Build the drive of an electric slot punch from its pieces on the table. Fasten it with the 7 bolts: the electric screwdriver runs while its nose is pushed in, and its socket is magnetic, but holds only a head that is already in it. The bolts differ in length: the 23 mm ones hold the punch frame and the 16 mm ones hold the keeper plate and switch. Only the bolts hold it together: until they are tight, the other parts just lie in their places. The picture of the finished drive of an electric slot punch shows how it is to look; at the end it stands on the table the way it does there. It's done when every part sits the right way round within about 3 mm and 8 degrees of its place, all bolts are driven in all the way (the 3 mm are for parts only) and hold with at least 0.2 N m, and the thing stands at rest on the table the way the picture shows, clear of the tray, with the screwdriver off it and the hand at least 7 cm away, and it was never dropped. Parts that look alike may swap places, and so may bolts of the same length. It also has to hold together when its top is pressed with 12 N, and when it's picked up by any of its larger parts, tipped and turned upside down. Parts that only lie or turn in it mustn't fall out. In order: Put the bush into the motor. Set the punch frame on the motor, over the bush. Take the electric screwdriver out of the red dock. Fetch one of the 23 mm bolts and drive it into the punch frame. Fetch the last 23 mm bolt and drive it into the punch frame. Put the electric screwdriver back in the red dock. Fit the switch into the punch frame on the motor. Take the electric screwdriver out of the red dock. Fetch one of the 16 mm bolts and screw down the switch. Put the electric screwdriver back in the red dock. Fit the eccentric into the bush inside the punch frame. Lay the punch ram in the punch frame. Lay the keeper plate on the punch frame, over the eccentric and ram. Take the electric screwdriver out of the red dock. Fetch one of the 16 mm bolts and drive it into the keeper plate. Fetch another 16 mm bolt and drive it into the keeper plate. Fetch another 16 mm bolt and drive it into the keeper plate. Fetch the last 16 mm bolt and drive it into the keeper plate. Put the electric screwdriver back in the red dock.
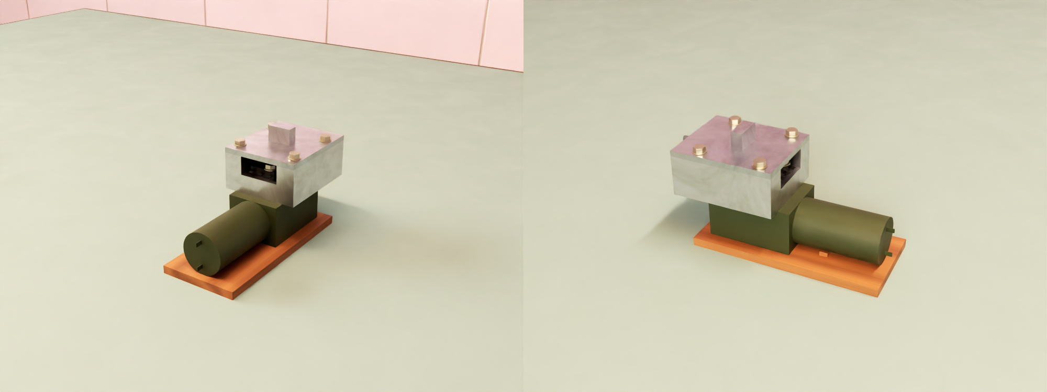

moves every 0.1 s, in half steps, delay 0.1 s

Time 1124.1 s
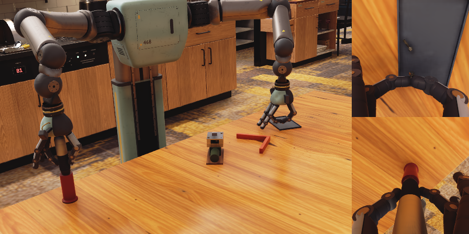C520 R405635552503600502401503511025t500477644i523578645m500520646r477577645e376541617 L597664682500600500599500517000t500509629i523411640m500495628r477408638e605554745

hold
hold
Lm500503499
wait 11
R499494503 L501496502
R499484503 L501490502
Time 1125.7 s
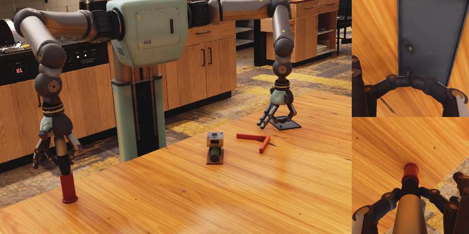C520 R405635552503600502401503511025t500477644i523578645m500520646r477577645e376541617 L597664682500600500599500517000t500508629i523411640m500495629r477408638e605554745

R497466504 L497482499497496504500
R497440504t500528487 L489470496495486509500
R499418503 L480464492490474516500
R501408502 L471468481483456528500
R509410505502500499500e520458499 L463478474480444541500e500510547
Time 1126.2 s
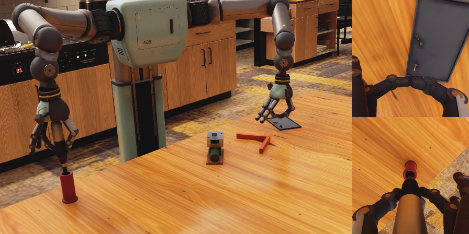C520 R404622552504600502401503511025t500477644i523578645m500520646r477577645e375537618 L593657680491599493594510531000t500508629i523411640m500495629r477408638e605552750

R524420513 L457484465481436552500
R542440526504498498500 L452488461484432559500
R562466541506498495500e512472503 L448490461490432562500
R579484548505500493500 L448488461495438567500
R589492555507500492500 L449490458497442572500
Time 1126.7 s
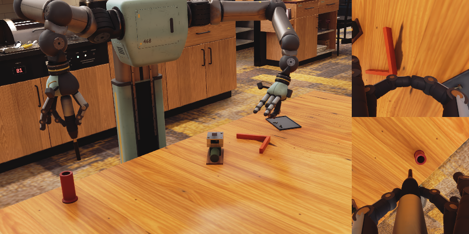C520 R416606559507600505401506510025t500477644i523578645m500520646r477577645e377527620 L580653668457583465543553573000t500508629i523411640m500495629r477408638e605558762

R591494556507500492500 L449492458502446577500
R594494557507500492500e521494492 L449490460507452579500
R594494557507500492500 L449492463511458582500
R593494555507500492500 L449492463512464585500
R591494556506500490500 L446492462514472584500
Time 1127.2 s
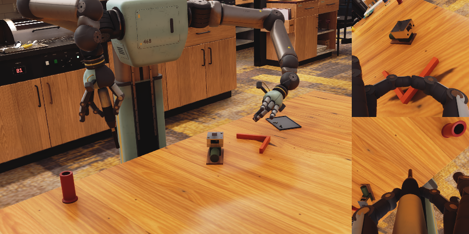C520 R442606574513599511401512511025t500477644i523578645m500520646r477577645e380526619 L565649656430543442465549580000t500508629i523411640m500495629r477409638e604569763

R591494554506500490500 L444492458516480583500
R588494553507500492500e534496488 L442490459516486574500e474584466
R590494552509500491500 L445492460512492556500
R591494554508500489500 L448492461507496537500
R589492555506500490500 L452492465502498519500
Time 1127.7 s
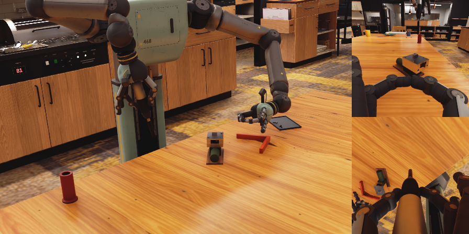C520 R467605588520596518402518512025t500478644i523578645m500520646r477577645e388526615 L551646644424503435436503576000t500508629i523411640m500495629r477409638e598589756

R588492557506500490500e543498488 L462492472
R590494561506500490500 L475494481
R590494561507500492500 L488496490
R590494557507500492500 L496498497
R591496556506500490500
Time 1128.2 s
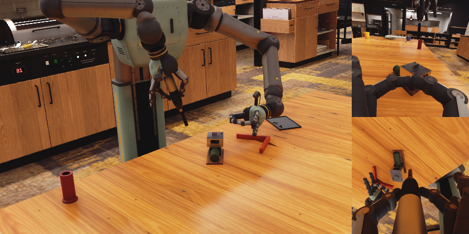C520 R493604604527593524404525513025t500478644i523578645m500520646r477577645e400526612 L543645638424500435435499576000t500508629i523411640m500495629r477409638e596595751

R589496555506500490500 L498498501
R588496553507500492500e563506492
R588494553507500492500
R586494554506500490500
R579494553505500491500 L499498503501500502500
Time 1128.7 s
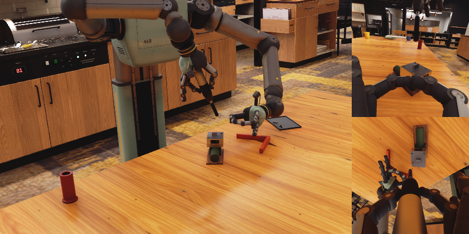C520 R518604619534589530406531515025t500478644i523578645m500520646r477577645e417529609 L543645638424500435435500576000t500508629i523411640m500495629r477409638e596595751

R563492543504500494500
R540494527505500496500
R520496513
L496498500
R496496502499500498500
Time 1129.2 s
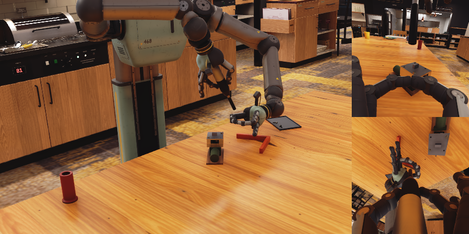C520 R531603627537587533407534516025t500478644i523578645m500520646r477577645e428531609 L544645638424499435435499576000t500508629i523411640m500495629r477409638e596595751

hold
hold
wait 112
L499498503499500498500
L503498505498500492500
L506496508497500484500
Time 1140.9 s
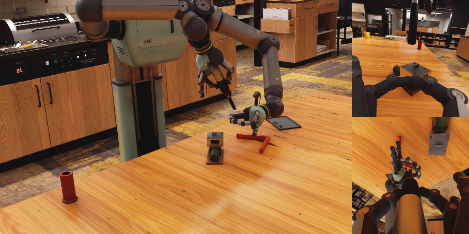C520 R531603627537587532407534516025t500478644i523578645m500520646r477577645e428531609 L544645638424499435435499576000t500508629i523411640m500495629r477409638e596595751

L515494517492502466500
L526496525489506450500i500497498
L538496533486510438500t500499499i500496497m500500499r500497498e528422513
L545500538485514432500t500503500i500496497m500496501r500494495
L549504541486520429500t500506500i500491493m500493502r500491493
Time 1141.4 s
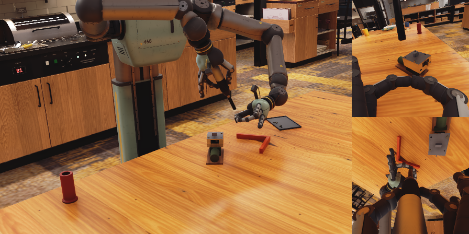C520 R531603627537587532407534516025t500478644i523578645m500520646r477577645e428531609 L550645644426522437443529577000t500508629i523409639m500495629r477408638e601581755

L548510544488524430500t500506500m500493502r500493494
L548510544489528432500r500493494
L547510542493534435500i500496496m500498500
L549510541495538434500i500496496
L546510540496540437500r500496496
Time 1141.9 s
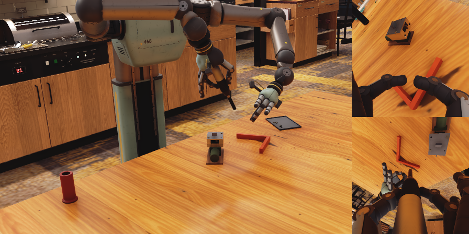C520 R531603627537587532407534516025t500478644i523578645m500520646r477577645e428531609 L564649656439560448493561579009t500514629i523401632m500487631r477401632e604566761

L549510541499546438500i500498498
L549512541503548443500
L548512539505550446500r500497498e504468467
L545512538509554449500i500497498
L548512539511556450500
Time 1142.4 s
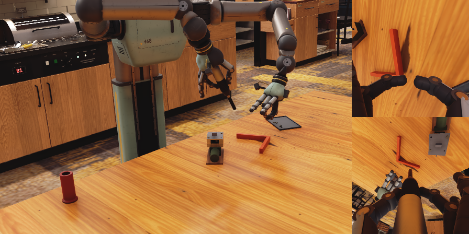C520 R531603627537587532407534516025t500478644i523578645m500520646r477577645e428531609 L579653667463587469557548567010t500515629i523403634m500487630r477400631e605557759

L546514540515556453500i500496497
L542514537518554458500i500496496
L538518533519550466500
L529522524516538474500i500497497e498490450
L519526515512524483500
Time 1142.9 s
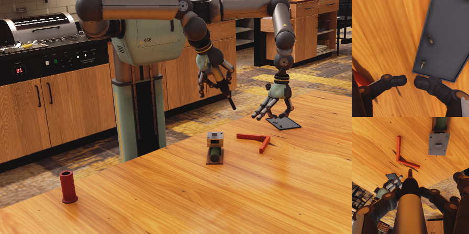C520 R531603627537587532407534516025t500478644i523578645m500520646r477577645e428531609 L593658679492599494595509528010t500515629i523401632m500487630r477397629e605552749

L508520507506512490500
L500514504
hold
Li500496496
L497498499
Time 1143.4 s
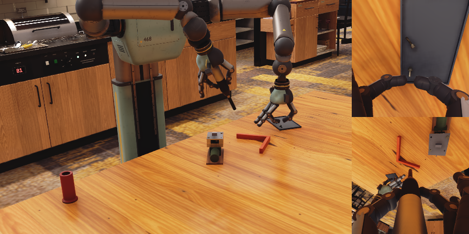C520 R531603627537587532407534516025t500478644i523578645m500520646r477577645e428530609 L596663681500600500598500517010t500515629i523400632m500487630r477397629e605552744

L497498499
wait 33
L498500501
L499506503
L497514504500498500500
Rm500459477 L497518504
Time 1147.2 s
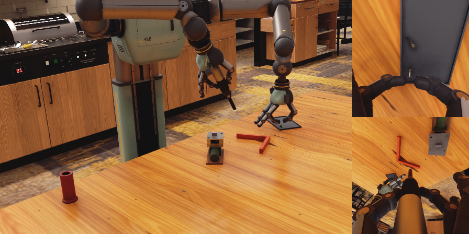C520 R531603627537587532407534516025t500478644i523578645m500520646r477577645e428530609 L596664681500600500598500518010t500515629i523400632m500487630r477397629e605553743

L499518503499498498500
L500510500
L500504500
L505500502
L508500503
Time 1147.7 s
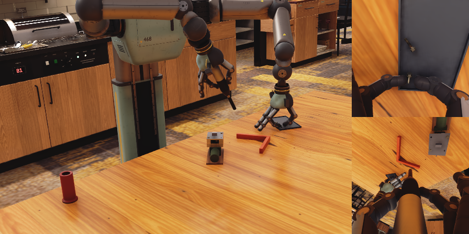C520 R531603627537587532407534516025t500478644i523578645m500520646r477577645e428530609 L596668681500600500598500519009t500515629i523400632m500487630r477397629e605555743

L511500504
L511498504
L512496503
L512496503
L512498503
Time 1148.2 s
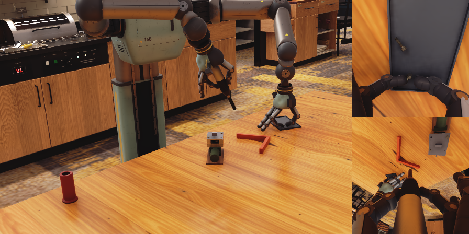C520 R531603627537587532407534516025t500478644i523578645m500520646r477577645e428530609 L600668682500600500598500519010t500515629i523400632m500487630r477397629e605555744

L511500504
L506500504
hold
hold
L498498501
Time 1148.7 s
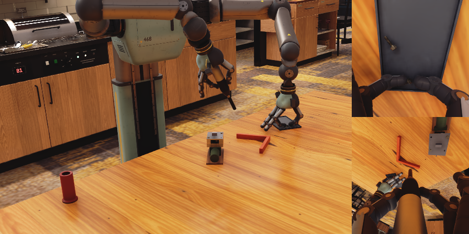C520 R531603627537587532407534516025t500478644i523578645m500520646r477577645e428530609 L603668682500600500598500519010t500515629i523400632m500487630r477397629e605555744

hold
hold
hold
hold
hold
Lt500500501
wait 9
Lt500501500
hold
hold
hold
hold
hold
hold
hold
hold
Lt500500501
hold
hold
hold
hold
hold
hold
L498496501
L498492501
L498484501
L498476501
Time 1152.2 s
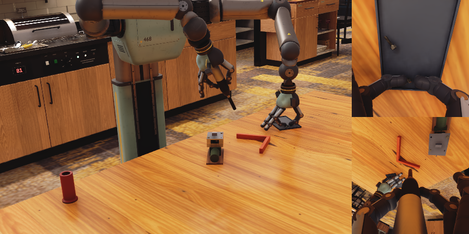C520 R531603627537587532407534516025t500478644i523578645m500520646r477577645e428530609 L603667682500600500598500519010t500515630i523400632m500487630r477397629e605555745

L498476501t500500499
L496482502
L496490500
hold
hold
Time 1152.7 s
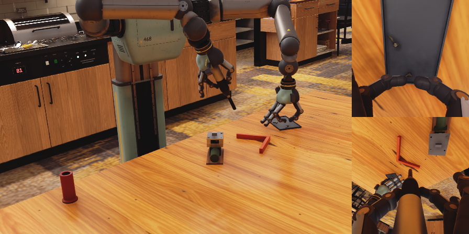C520 R531603627537587532407534516025t500478644i523578645m500520646r477577645e428530609 L603663682500600499598500519010t500515629i523400632m500487630r477397629e605553746

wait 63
L498498501500502500500t500502500m500498500
L496498500500510500500
L494498496500520500500
L492496493500532500500
L493496490500538500500e498490479
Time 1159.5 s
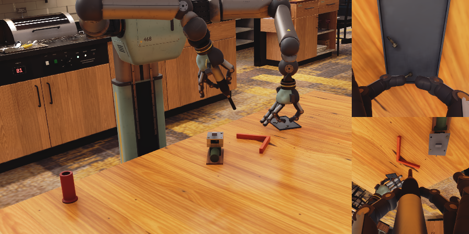C520 R531603627537587532407534516025t500478644i523578645m500520646r477577645e428530609 L602664682500600500599500511013t500516629i523400632m500486630r477397629e605553745

L494498492500534500500
L494498496500524500500
L496498500500512500500
hold
hold
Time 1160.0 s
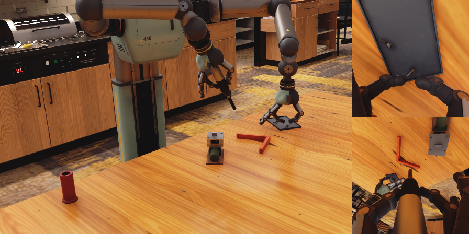C520 R531603627537587532407534516025t500478644i523578645m500520646r477577645e428530609 L601663680500600500599500485013t500517629i523400632m500485630r477397629e605551743

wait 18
L498500501
L496506502
L496512502
L498516501
L498518501
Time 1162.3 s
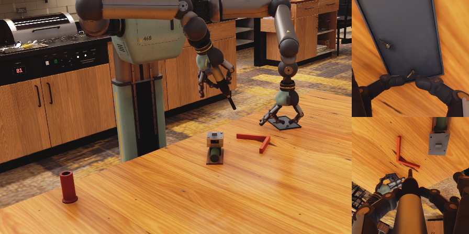C520 R531603627537587532407534516025t500478644i523578645m500520646r477577645e428530609 L601665680500600500599500486013t500517629i523400632m500485630r477397629e605552742

L496514502
L496508502
hold
hold
Lt500497501i500497497m500502501
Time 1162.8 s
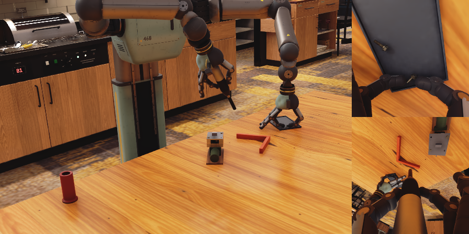C520 R531603627537587532407534516025t500478644i523578645m500520646r477577645e428530609 L601668680500600500599500486013t500516628i523400632m500486630r477397629e605554741

L498500501t500495501m500504501
hold
Lt500496500m500505500
Lt500497500m500505500
Lt500497500m500505500
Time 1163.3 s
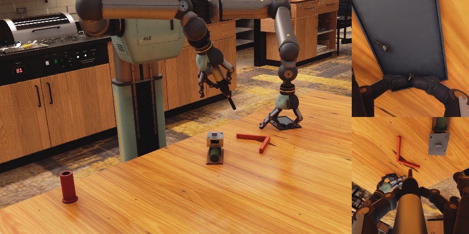C520 R531603627537587532407534516025t500478644i523578645m500520646r477577645e428530609 L601668680500600500599500486003t500512629i523401632m500490630r477397629e605554741

Lt500497500m500505500
Lt500499500m500500501
Lt500500499i500497498m500502498r500501501
Lt500499498i500501501m500504497r500506505
L497498504i500504503
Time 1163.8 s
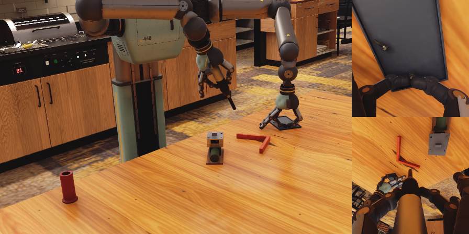C520 R531603627537587532407534516025t500478644i523578645m500520646r477577645e428530609 L601668680500600500599500486000t500510628i523400631m500494630r477398630e605554741

L497490504t500498499i500506505r500506505
L498482501i500506505m500504499r500506505
L498478501i500506504r500507505
L498480501i500503502r500507505
L499486498t500497499i500502501
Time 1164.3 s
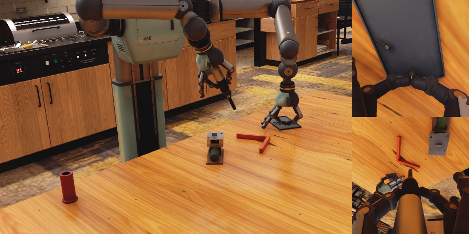C520 R531603627537587532407534516025t500478644i523578645m500520646r477577645e428530609 L601665680500600500599500486000t500510628i523408638m500495630r477408638e605553742

Li500504502r500504503
L498496501i500505503m500504498
Li500505503r500501500
Li500505503r500498499
Lr500499499
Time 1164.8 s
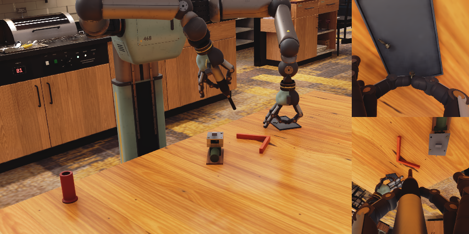C520 R531603627537587532407534516025t500478644i523578645m500520646r477577645e428530609 L602664680500600500599500486000t500510628i523414641m500495630r477413641e605552743

Lr500501500
Lr500501500
Li500501500r500502501
Lr500504502
Li500501500
Lr500504502
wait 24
R499498503498500501500 L496494500
R503498507495500504500 L496486500
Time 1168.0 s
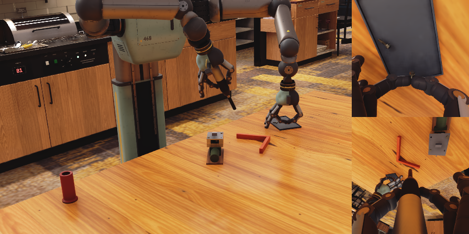C520 R531603627537587532407534516025t500478644i523578645m500520646r477577645e428530609 L601664680500600500599500486000t500510628i523418643m500495630r477418643e605552743

R512500516487498511500 L495476498499494503500
R523502524480496519500 L489466496495484507500
R531504532475496526500 L479464488490470516500
R536506538472494529500 L468470480484452528500
R534506537472494529500 L458478474483438539500
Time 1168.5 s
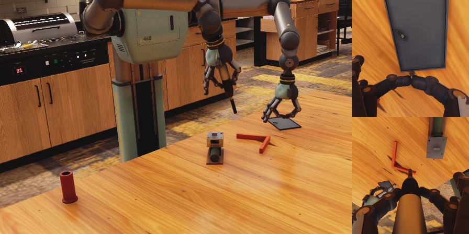C520 R537605633521596518402520508025t500478644i523578645m500520646r477577645e444523614 L598657677491599493600509503000t500510628i523418643m500495630r477418643e605551747

R528508531474494528500 L452484470485432547500e500518540
R520504524479496521500 L446486466488430553500
R510500515488498512500 L443486465492432557500
R501498506494498505500 L445486464498436561500
L448488465502438564500
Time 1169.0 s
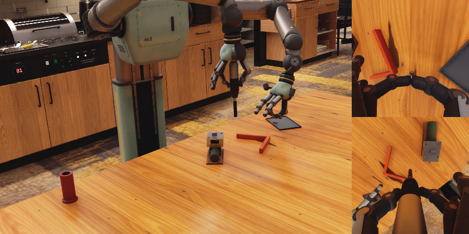C520 R544607639501600501400501502025t500478644i523578645m500520646r477577645e469517632 L584653668459585467564553556000t500510628i523418643m500495630r477418643e605556759

L448490465505442569500
L447490468508448572500
L447490468512452576500e494538496
L449492467516458579500
L446492466519464580500
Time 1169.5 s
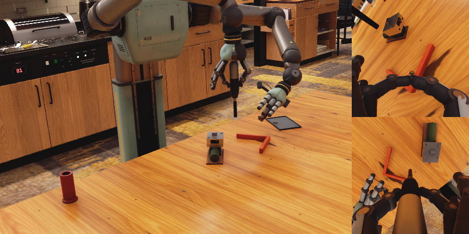C520 R544607639501600500400501502025t500478644i523578645m500520646r477577645e470516633 L570649658434552446487563577000t500510628i523418643m500495630r477418643e604566762

L443494465520470582500
L445492464521478581500
L442494464523484580500
L446494462518488565500
L449494463513492545500e476562474
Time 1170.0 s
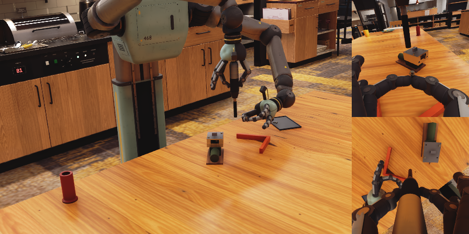C520 R544607639501600500400501502025t500478644i523578645m500520646r477577645e470516633 L555647647423510437438515577000t500510629i523418643m500495630r477418643e599584758

L450492462507496528500
L456490464
L465492475501500502500
L478494486500500500500
L488496494
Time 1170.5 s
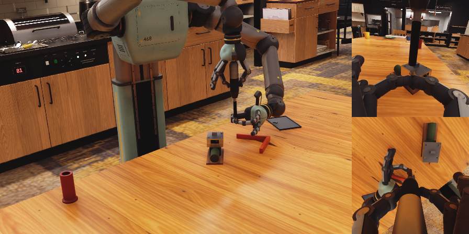C520 R543607639501600500400501502025t500478644i523578645m500520646r477577645e470516633 L544645638424500435435500576000t500510629i523418643m500495630r477418643e595594752

hold
hold
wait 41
L498496501
L498494501
L498494501
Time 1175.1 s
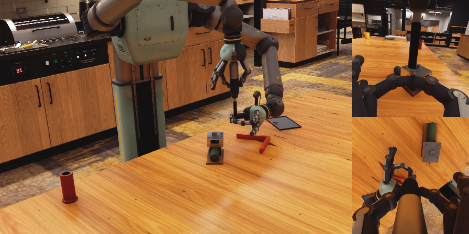C520 R544607639501600500400501502025t500478644i523578645m500520646r477577645e470516633 L544644638424500435435500576000t500510629i523418643m500495630r477418643e594595751

hold
L496496502
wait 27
Rt500527487
hold
hold
hold
hold
hold
hold
hold
hold
hold
hold
hold
hold
hold
hold
R495498503500498500500
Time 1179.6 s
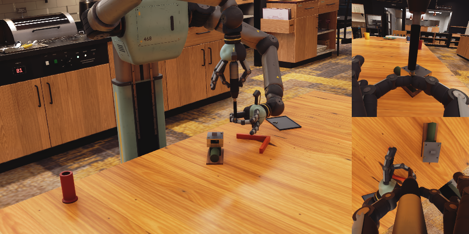C520 R544607639501600500400501502025t500478644i523578645m500520646r477577645e470516633 L544644638424500435435500576000t500510629i523418643m500495630r477418643e595595752

R495500503500496500500
hold
hold
R499498498
hold
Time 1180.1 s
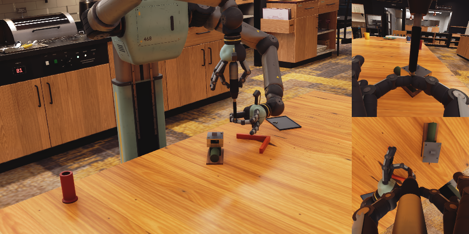C520 R543608639501600500400501500025t500478644i523578645m500520646r477577645e470516633 L544644638424500435435500576000t500510629i523418643m500495630r477418643e595595752

R499498503
R496498506
R495498507
R493498503
R491498500
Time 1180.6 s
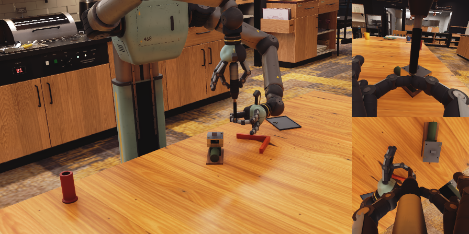C520 R543608639501600500400501500025t500478644i523578645m500520646r477577645e470517633 L544644638424500435435500576000t500510629i523418643m500495630r477418643e595595752

R492498497
R496498497
R499498498
R500498500
R500498500
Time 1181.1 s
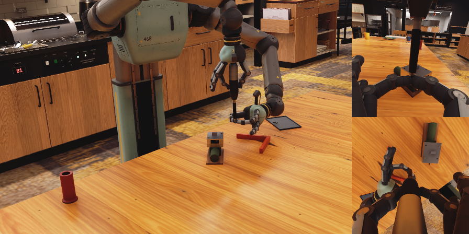C520 R543608639501600500400501500025t500478644i523578645m500520646r477577645e470517632 L544644638424500435435500576000t500510629i523418643m500495630r477418643e595595752

R499498503
R497498504500498500500
R495498504500494500500
R495496503500492500500
R494496501500490500500
